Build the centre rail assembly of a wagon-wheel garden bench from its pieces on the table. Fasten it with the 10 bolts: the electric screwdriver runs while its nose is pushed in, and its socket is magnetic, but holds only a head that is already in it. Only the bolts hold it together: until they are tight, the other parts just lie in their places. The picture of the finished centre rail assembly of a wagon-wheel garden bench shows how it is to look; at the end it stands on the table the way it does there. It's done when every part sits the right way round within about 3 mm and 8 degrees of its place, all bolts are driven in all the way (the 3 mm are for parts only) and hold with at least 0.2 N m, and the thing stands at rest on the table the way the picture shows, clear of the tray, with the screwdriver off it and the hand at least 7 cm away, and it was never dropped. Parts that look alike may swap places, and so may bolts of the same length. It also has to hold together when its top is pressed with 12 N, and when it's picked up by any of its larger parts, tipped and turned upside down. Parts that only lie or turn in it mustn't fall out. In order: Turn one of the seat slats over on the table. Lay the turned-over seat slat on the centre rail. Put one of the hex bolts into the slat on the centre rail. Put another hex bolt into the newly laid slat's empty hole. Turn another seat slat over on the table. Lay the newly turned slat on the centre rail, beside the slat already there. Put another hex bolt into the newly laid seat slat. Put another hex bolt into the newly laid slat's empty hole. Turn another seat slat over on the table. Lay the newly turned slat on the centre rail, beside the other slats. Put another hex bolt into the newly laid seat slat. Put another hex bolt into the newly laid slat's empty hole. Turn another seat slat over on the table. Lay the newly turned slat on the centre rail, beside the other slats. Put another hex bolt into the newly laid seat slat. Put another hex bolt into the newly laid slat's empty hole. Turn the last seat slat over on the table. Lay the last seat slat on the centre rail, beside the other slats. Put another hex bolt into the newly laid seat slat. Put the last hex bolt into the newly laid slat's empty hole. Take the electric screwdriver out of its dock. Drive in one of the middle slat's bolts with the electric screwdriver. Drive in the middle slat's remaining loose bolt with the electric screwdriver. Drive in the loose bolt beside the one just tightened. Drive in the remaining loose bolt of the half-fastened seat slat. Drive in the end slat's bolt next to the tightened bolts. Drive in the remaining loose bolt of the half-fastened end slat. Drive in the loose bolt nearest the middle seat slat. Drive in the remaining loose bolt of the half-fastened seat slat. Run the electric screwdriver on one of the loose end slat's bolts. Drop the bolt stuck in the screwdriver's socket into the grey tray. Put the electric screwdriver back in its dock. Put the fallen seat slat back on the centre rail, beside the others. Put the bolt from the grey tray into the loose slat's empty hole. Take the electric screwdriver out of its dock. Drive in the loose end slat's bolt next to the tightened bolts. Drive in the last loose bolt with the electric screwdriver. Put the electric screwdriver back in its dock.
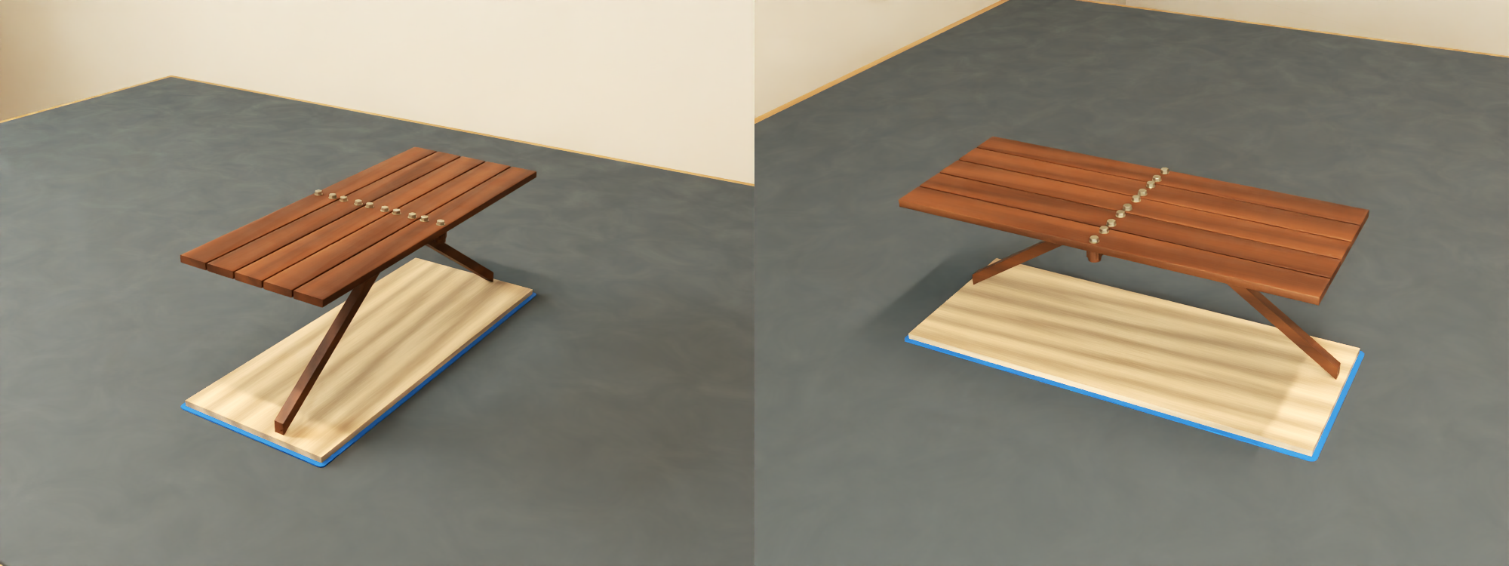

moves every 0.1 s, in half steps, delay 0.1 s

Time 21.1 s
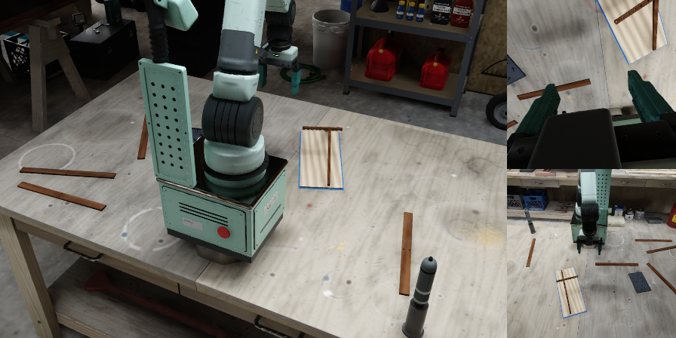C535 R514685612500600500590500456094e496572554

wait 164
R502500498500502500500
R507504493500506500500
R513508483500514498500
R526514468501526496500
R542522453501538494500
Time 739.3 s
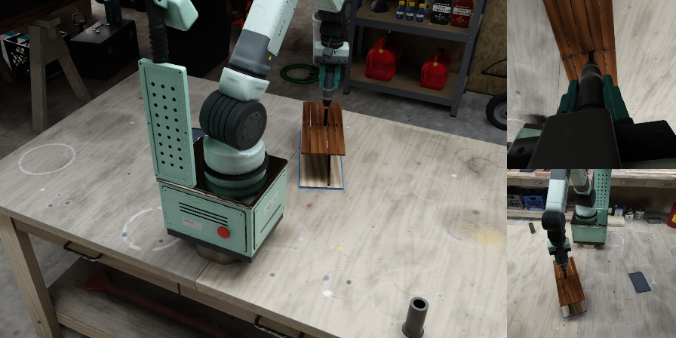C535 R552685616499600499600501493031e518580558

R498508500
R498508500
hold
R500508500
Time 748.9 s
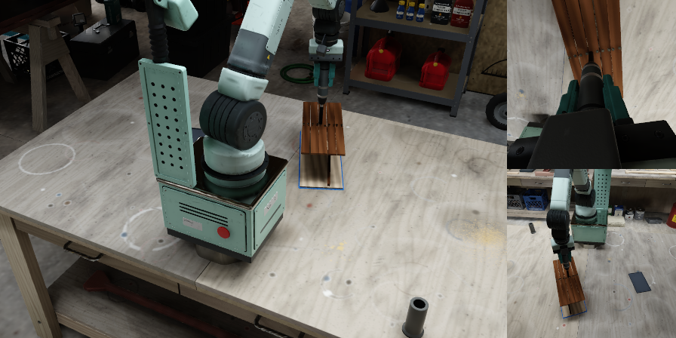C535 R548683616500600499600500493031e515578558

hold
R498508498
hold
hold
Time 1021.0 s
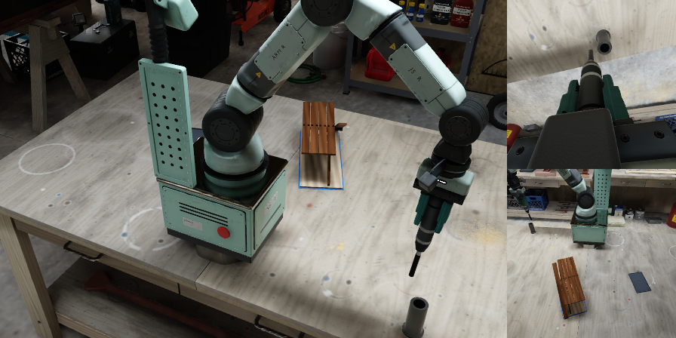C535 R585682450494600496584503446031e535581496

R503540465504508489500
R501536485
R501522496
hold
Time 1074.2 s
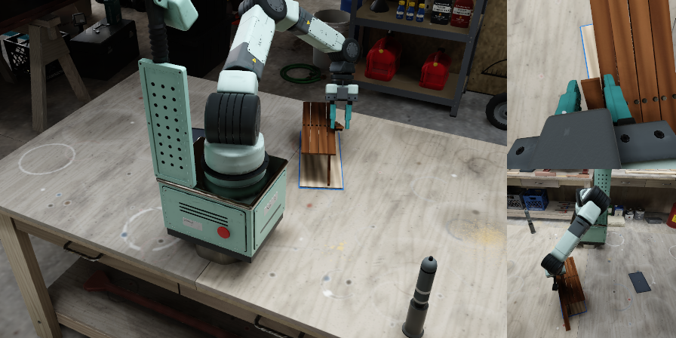C535 R562716607496589454400500507034e502621601

R500500500
hold
hold
hold
hold
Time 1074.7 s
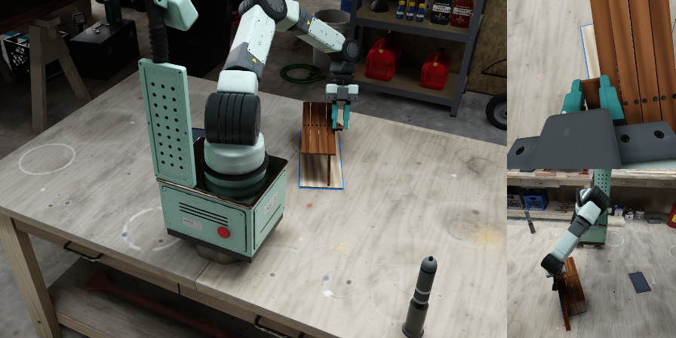C535 R562716607496589454400500507023e502621601

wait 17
R502498500
R502494502
R502490502
R502484502
R502484500
R500486500
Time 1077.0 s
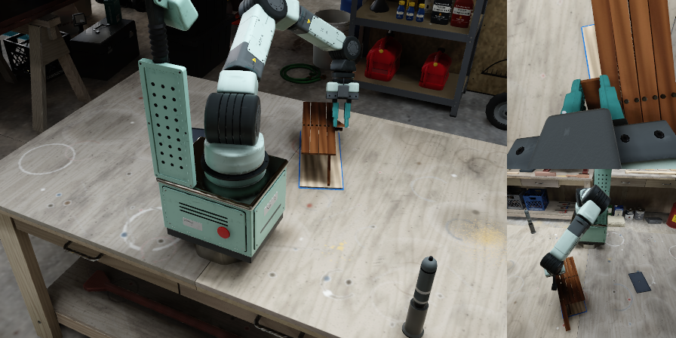C535 R562714607496589454400500507023e502620600

R500492498
R500496500
hold
hold
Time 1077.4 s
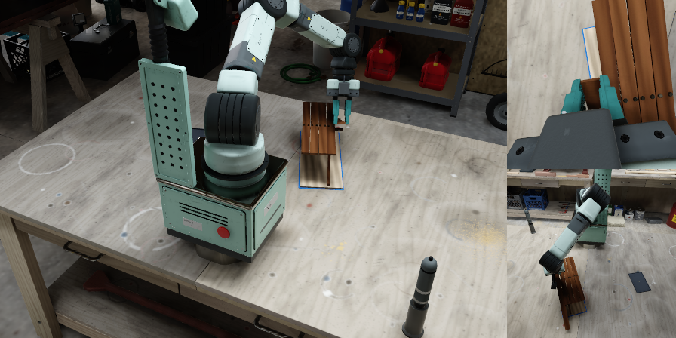C535 R562712607496589454400500507023e502619600

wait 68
R502500500
R506500499
R512500498
R522500498
R532498498
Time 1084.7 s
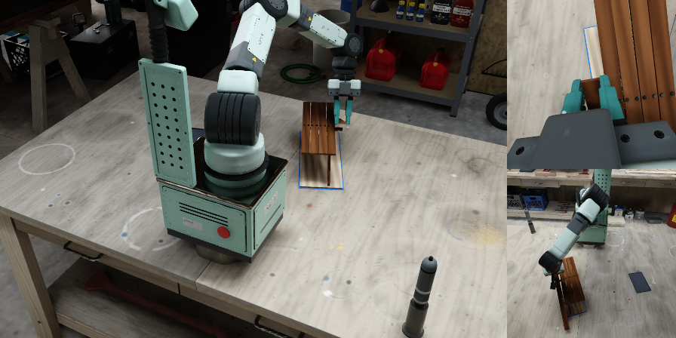C535 R563712607496589454400500507023e503619600

R544496495
R555498489504500499500
R564506481506500499500
R566516471510500498500
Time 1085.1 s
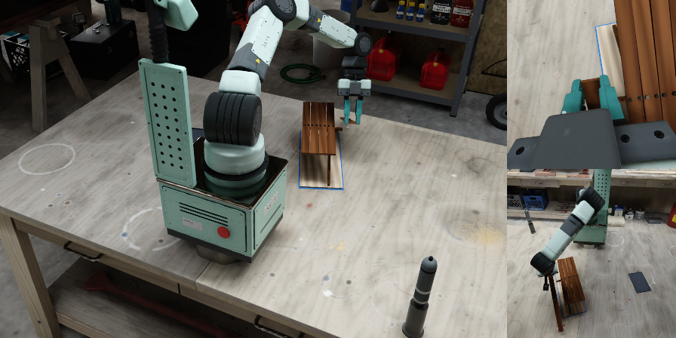C535 R572712605496589455400500507023e510622599

R560530462514500499500
R552538455520500498500
R543542451522500498500
R535544448522500498500
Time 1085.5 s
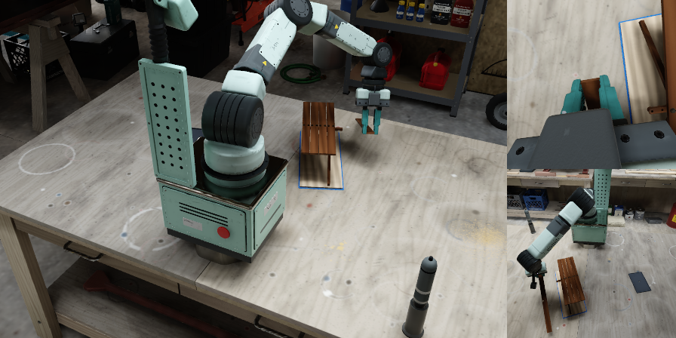C535 R586718597497594465400499508023e522621594

R528546447522500498500
R523548451524498497500
R521548451524498497500
R521550451522500498500
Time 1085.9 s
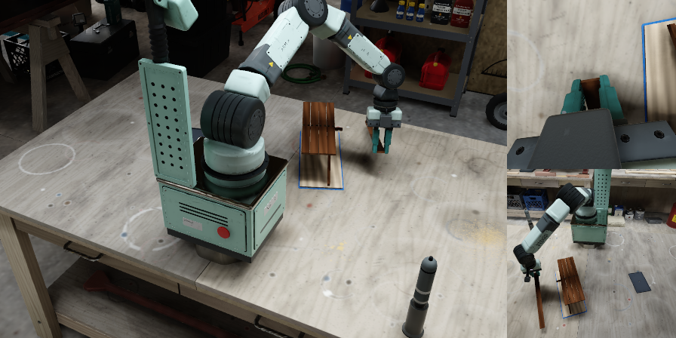C535 R591727587498598479400500507023e529619589

R520552455522500498500
R519552460520500498500
R516546468516500499500
R511542475512500500500
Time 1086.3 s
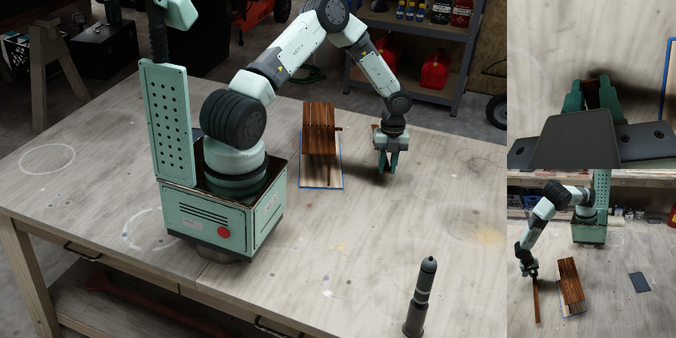C535 R595738578499600494400500507023e541618579

R505536485
R501528494
R500518500
R500510500
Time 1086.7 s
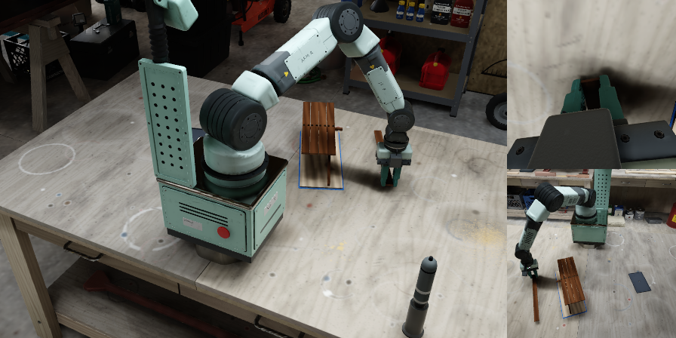C535 R597746574499600499400499507023e548621575

hold
R500502500
hold
hold
hold
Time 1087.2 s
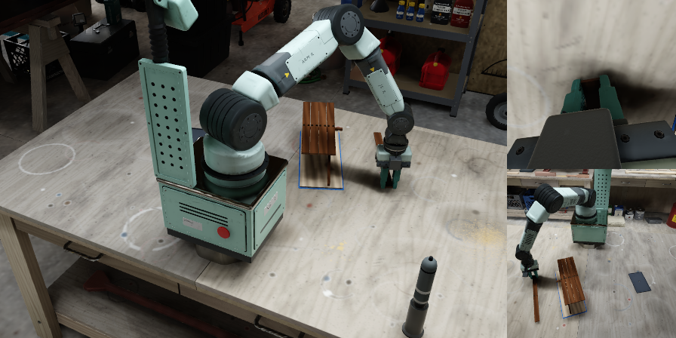C535 R597747574499600499400500507023e549622575

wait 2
R500502500
R500504500
R500506500
R500504500
R500504500
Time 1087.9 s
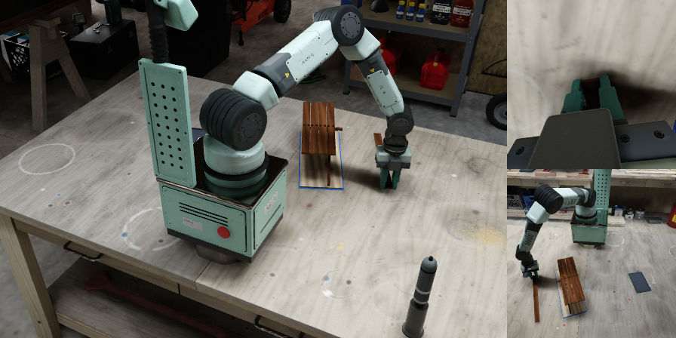C535 R596748574499600499400499507023e549623575

R500504498
R500504498
R500504500
R500504502
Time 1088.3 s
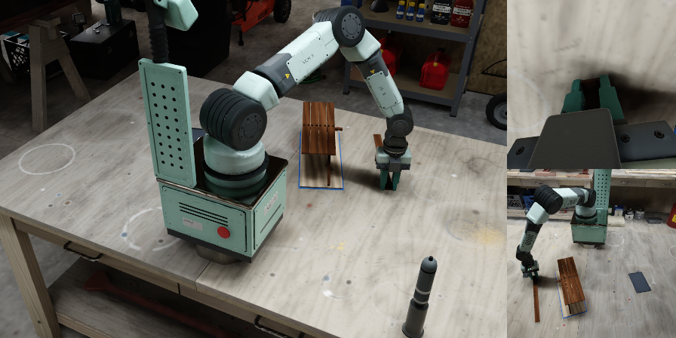C535 R596749574499600499400500507023e549624575

R500506500
R500504500
R500504500
R500506500
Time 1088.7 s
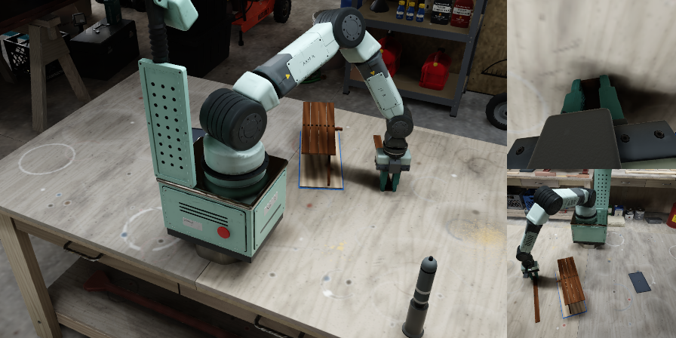C535 R596750574500600499400500507023e550624575

R500508500
R500500500
hold
hold
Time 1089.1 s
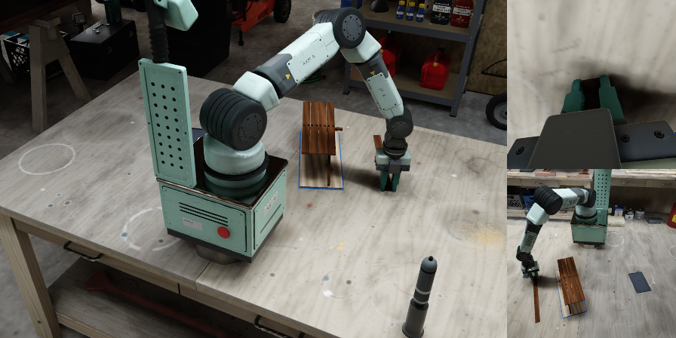C535 R596750574500600500400500507023e550624575

hold
hold
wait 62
R500500500500500500515
R500500500500500500514
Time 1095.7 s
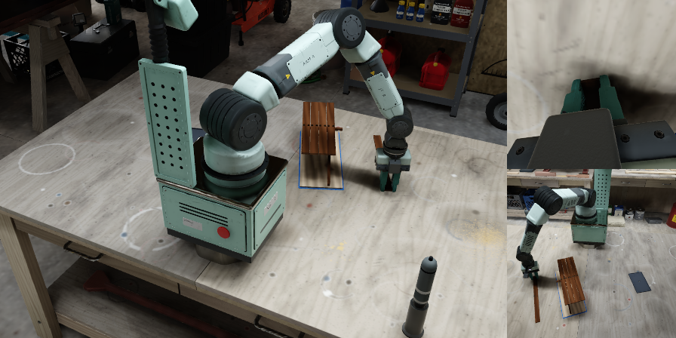C535 R596750574500600499400500507023e550624575

hold
hold
hold
hold
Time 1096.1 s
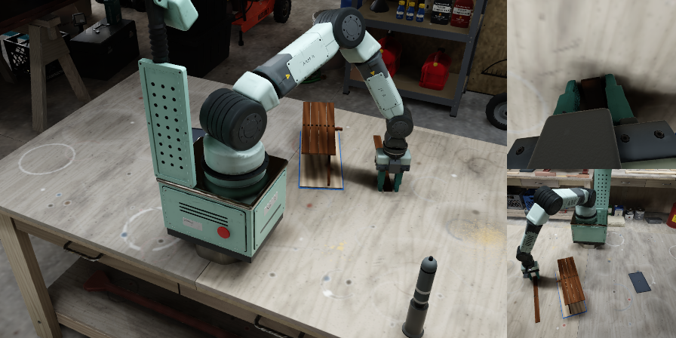C535 R596750574500600499400500507037e550624575

R499500504
R500498512
R501496526
R504494540
R503494555
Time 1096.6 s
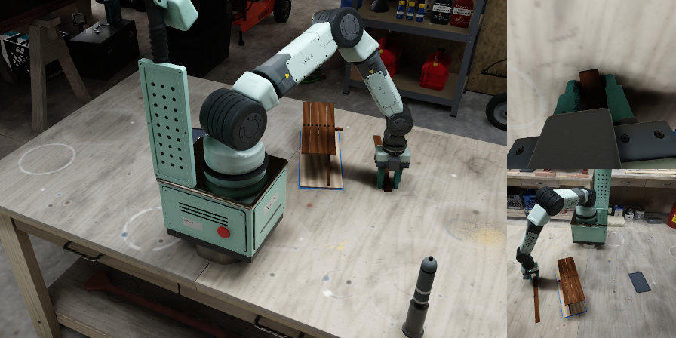C535 R597749578500600499400500507037e549625576

R504496571
R505498575
R505500566
R504502550
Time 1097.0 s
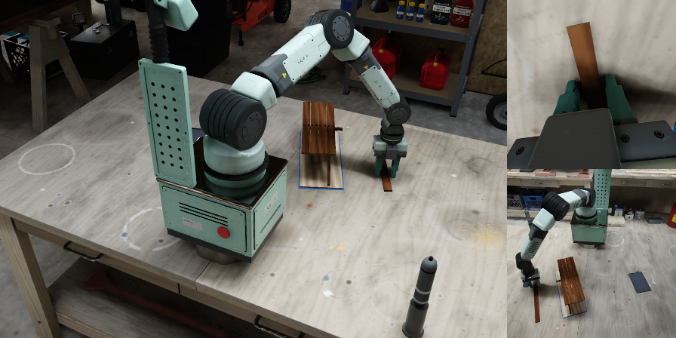C535 R597749593499600499400499507037e543630584

R504504530
R503504518
hold
R500500502
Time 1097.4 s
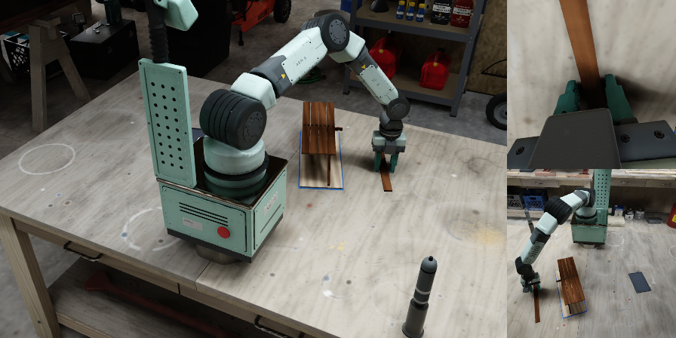C535 R598749598499600499400500507037e542632585

hold
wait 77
R500502502
R500504502
R500504500
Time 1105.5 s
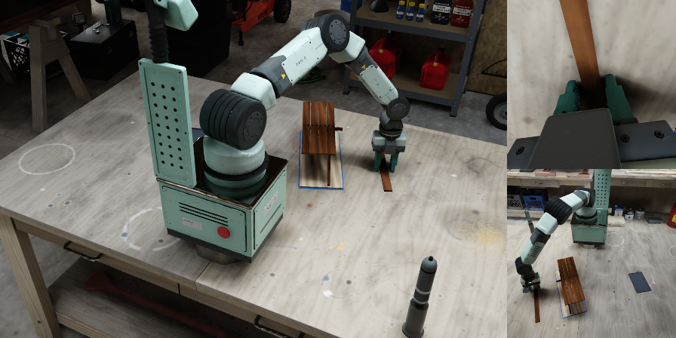C535 R598749598500600499400500507037e542633585

R500506500
R500506500
R500500500
hold
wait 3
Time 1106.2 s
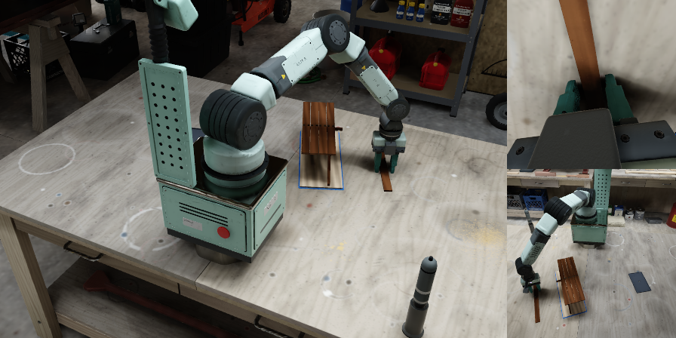C535 R598750598500600499400500507037e542633585

hold
hold
R500498500
R500496500500500500463
R500496500
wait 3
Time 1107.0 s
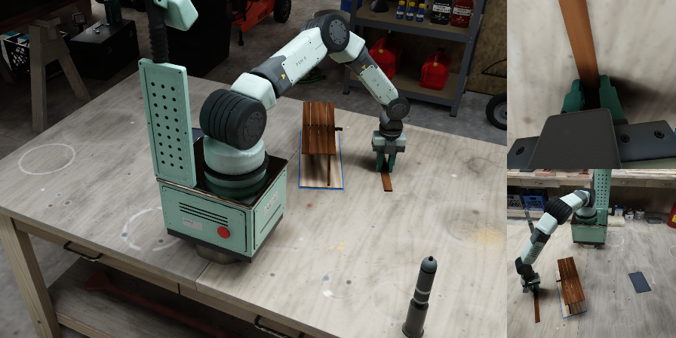C535 R598749598500600499400500507024e542633585

hold
hold
R500496500
R500492500
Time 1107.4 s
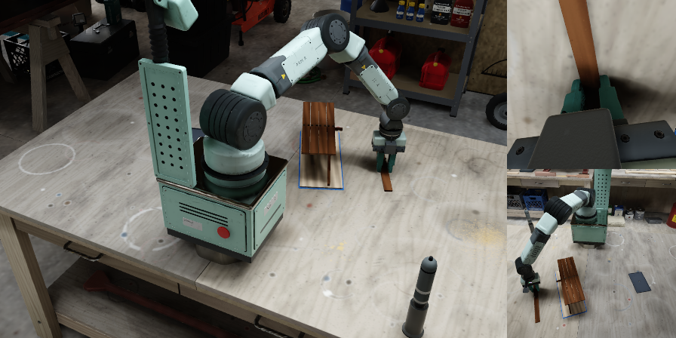C535 R598749598500600499400500507023e542633585

R500486502
R500480502
R500474502
R500474502
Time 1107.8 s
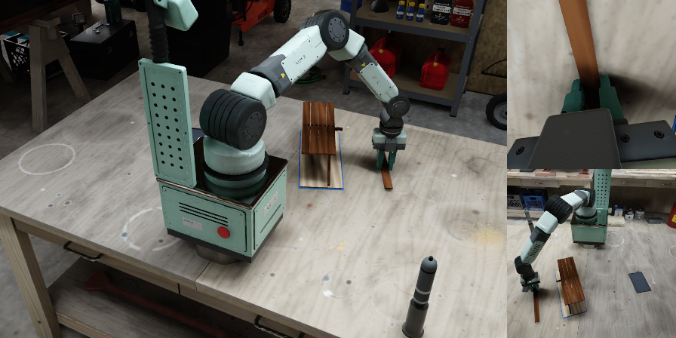C535 R598747598500600499400500507023e541631585

R500480500
hold
hold
hold
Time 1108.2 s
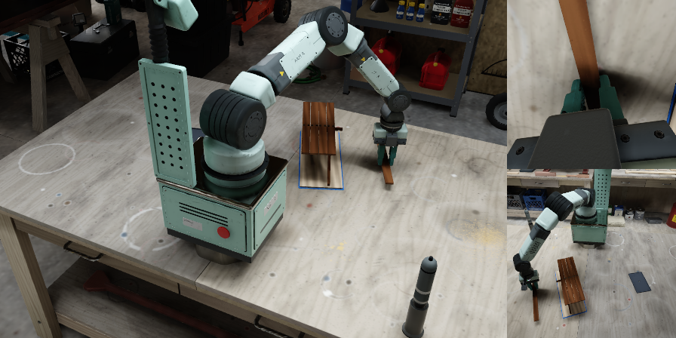C535 R598743598500600499400500507023e540628585

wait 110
R500498500
R500488500
R502476502502496500500
R505456505502488500500
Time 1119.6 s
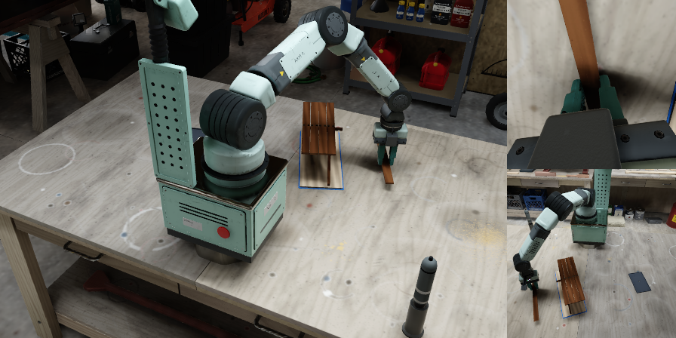C535 R598742598500600499400500507023e540627585

R508440511504476497500
R513424516505460497500
R516416519510446498500
R512418518510440498500
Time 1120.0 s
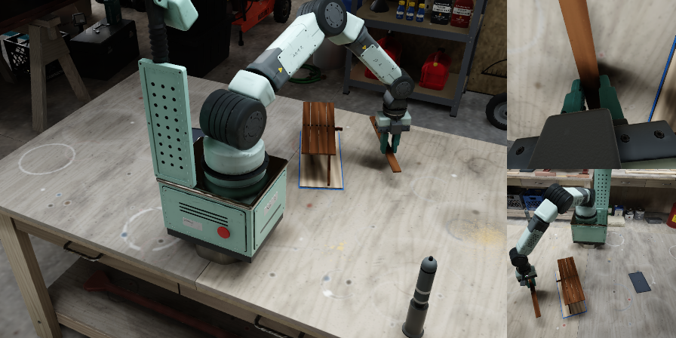C535 R600730600501600502401501489023e539619582

R508420519510436498500
R502430518510436500500
R499442516511438502500
R497456517509438502500
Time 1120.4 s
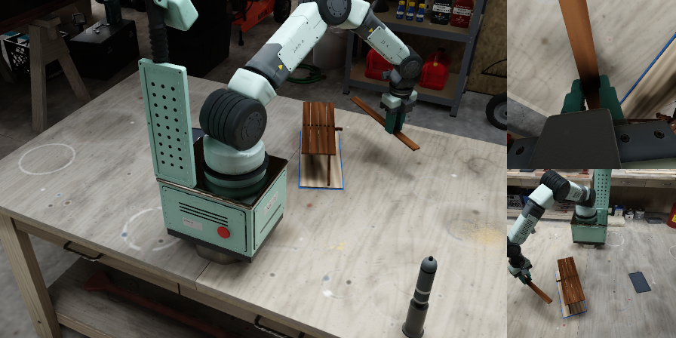C535 R602714604499600510415504447023e540609574

R495462517508436500500
R491470518509436502500
R489474516509436502500
R487482515507436505500
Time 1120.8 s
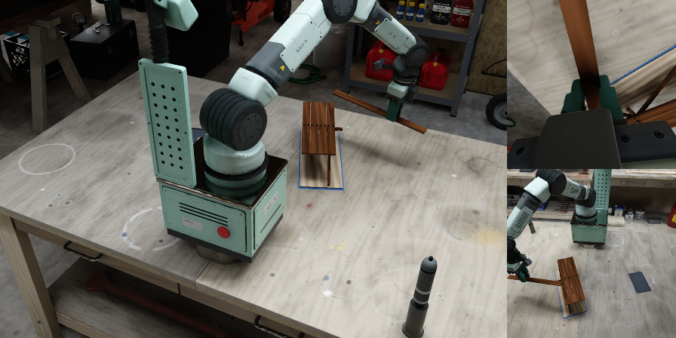C535 R600705608492599514452508413023e543605568

R482486514505436505500
R480490514503436504500
R478492514502436502500
R474496515502436500500
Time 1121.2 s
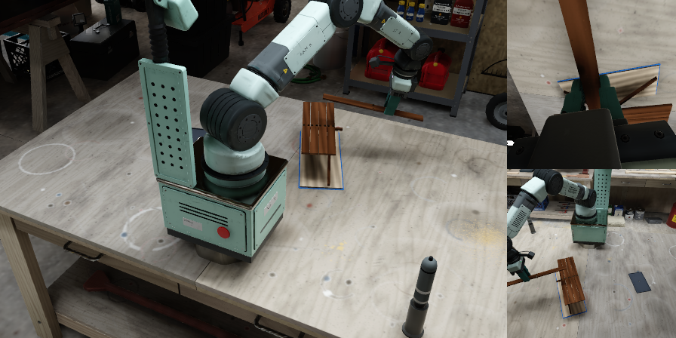C535 R597702611483598511495511401023e545607567

R470498514502436498500
R468502514499436496500
R469504516500438492500
R467506519500438490500
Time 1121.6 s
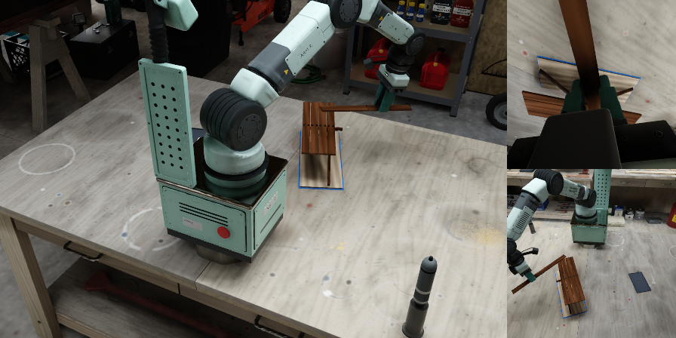C535 R591702614481598505535511407023e544607568

R465506519502438487500
R463508520504440487500
R461510520506440487500
R459512520509440486500
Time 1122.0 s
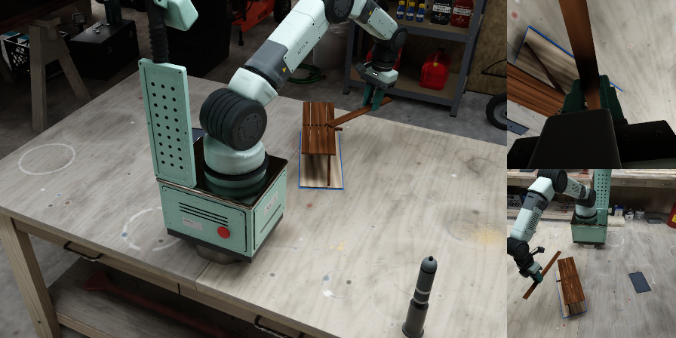C535 R583704618490599499577507436023e538602570

R459514520511440486500
R460514522512444487500
R463516522510448490500
R469524520509456492500
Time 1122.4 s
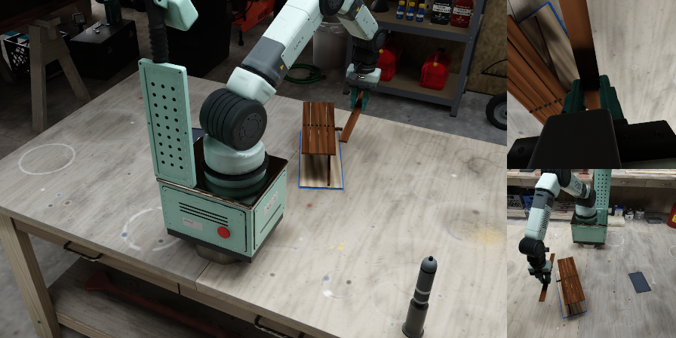C535 R575707623499600505597502474023e535598569

R476528515507468495500
R487528507
R496520501
R500512500500500500500
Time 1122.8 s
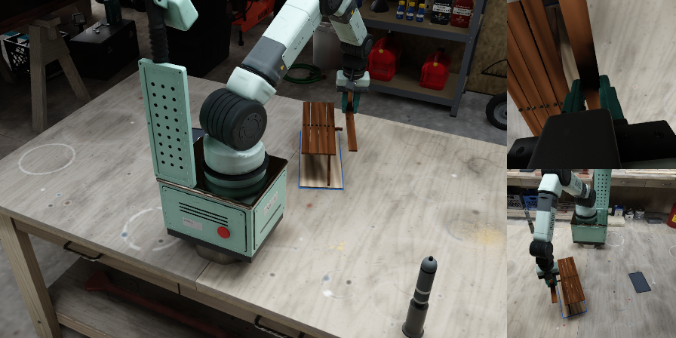C535 R571712625501600509600500493023e535599570

hold
R500500500
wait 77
R496502501
R492504502
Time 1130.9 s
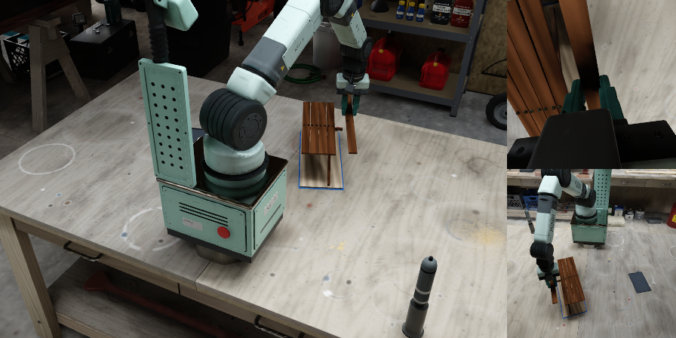C535 R571713625501600509600500493023e536600570

R484506503
R478506504
R473508507
R475508507500502500500
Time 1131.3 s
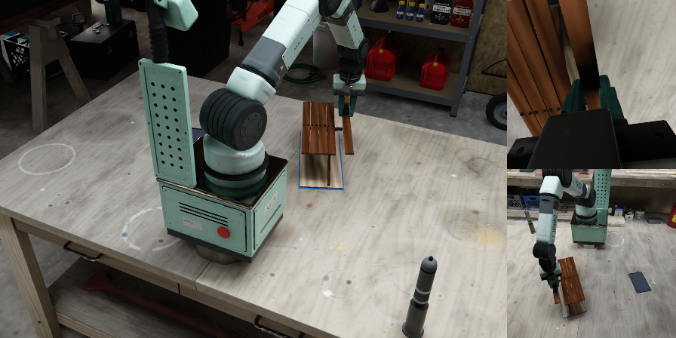C535 R567714626501600509600499493023e534599572

R481508506
R489504504
hold
hold
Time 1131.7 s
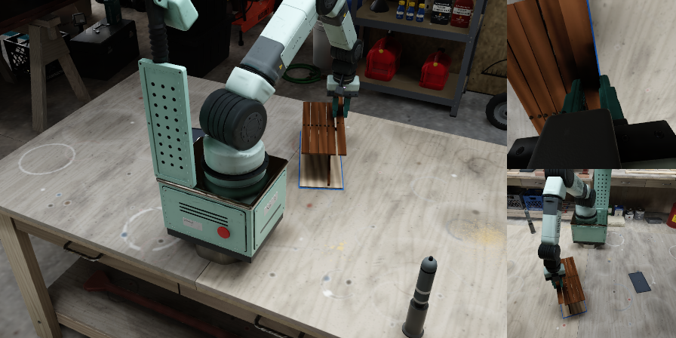C535 R563716627501600509600499492023e532599573

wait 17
R498502500
R498504500500500502500
hold
hold
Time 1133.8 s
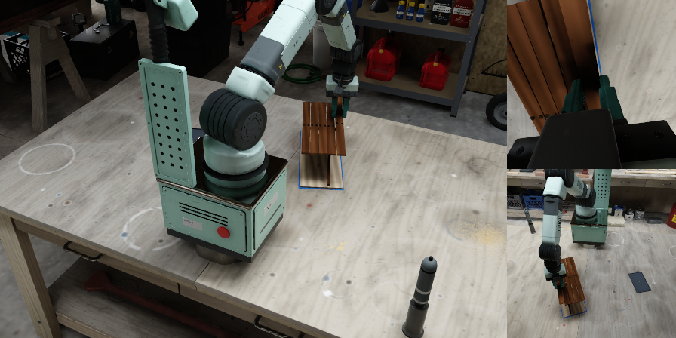C535 R563716627500600509600500492023e533600573

hold
hold
hold
R500502498
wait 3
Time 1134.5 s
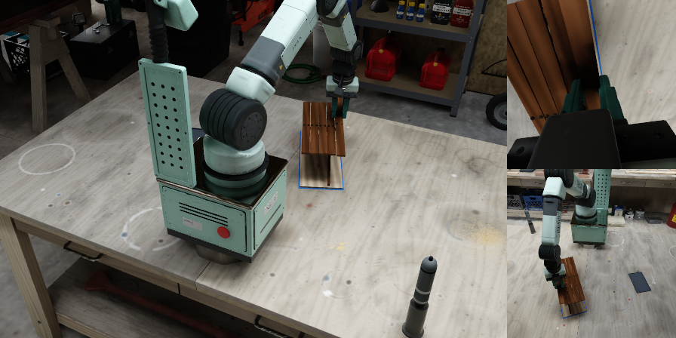C535 R563717627500600509600500492023e533600573

R500502500
R500502502
R500504502
hold
R500502500
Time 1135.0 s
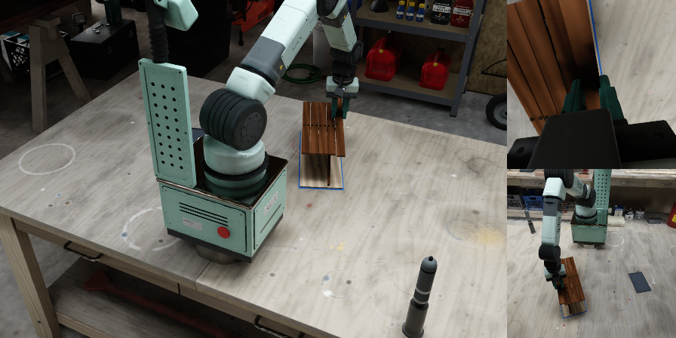C535 R563717627500600509600500492023e533600573

R500502500
hold
R500502500
hold
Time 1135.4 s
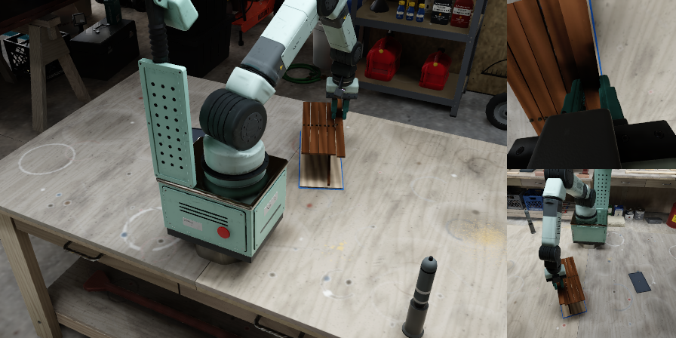C535 R563718627500600509600500492023e533601573

hold
hold
hold
hold
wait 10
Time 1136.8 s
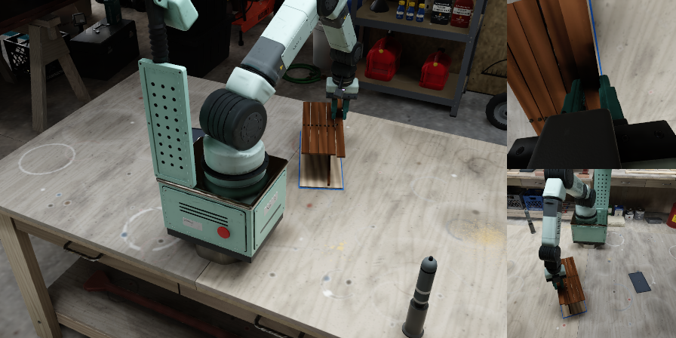C535 R563718627500600509600500492023e533601573

hold
hold
hold
hold
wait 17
